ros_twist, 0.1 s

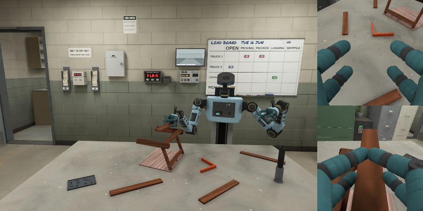R 687 -371 269, 99 -12 -6, -11 -98 17, 0, tips 19 -8 127, 19 4 126, -19 23 131, -19 -24 131. L 442 272 300, 67 -66 -34, -70 -71 0, 46, tips 19 31 131, 19 -31 131, -19 -31 131, -19 31 131. Base. Camera 1928 -27 625, -93 -31 -18, -32 95 0

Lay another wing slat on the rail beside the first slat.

right_twist: {linear: {x: 0.000, y: -0.004, z: 0.001}, angular: {x: 0.66, y: 0.10, z: -0.03}}
right_gripper: {position: 0.000}
right_thumb: {thumb_x: 0.000, thumb_y: 0.000, thumb_z: 0.000}
right_index: {index_x: 0.000, index_y: 0.000, index_z: 0.000}
right_middle: {middle_x: 0.000, middle_y: 0.000, middle_z: 0.000}
right_ring: {ring_x: 0.000, ring_y: 0.000, ring_z: 0.000}
left_twist: {linear: {x: 0.000, y: 0.000, z: 0.000}, angular: {x: 0.00, y: 0.00, z: 0.00}}
left_gripper: {position: 0.046}
left_thumb: {thumb_x: 0.000, thumb_y: 0.000, thumb_z: 0.000}
left_index: {index_x: 0.000, index_y: 0.000, index_z: 0.000}
left_middle: {middle_x: 0.000, middle_y: 0.000, middle_z: 0.000}
left_ring: {ring_x: 0.000, ring_y: 0.000, ring_z: 0.000}
cmd_vel: {linear: {x: 0.000, y: 0.000}, angular: {z: 0.00}}
